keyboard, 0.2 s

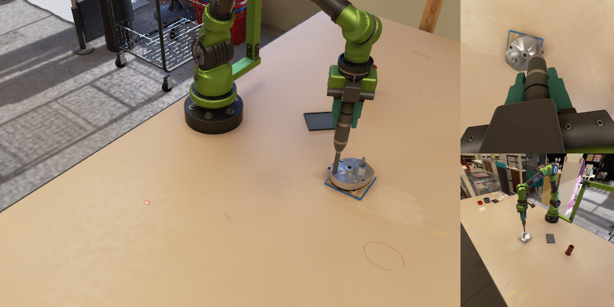R 254 641 836, 1 100 0, -98 1 18, 31. Camera 841, 0 66 75, 100 0 0

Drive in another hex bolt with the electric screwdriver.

> x31
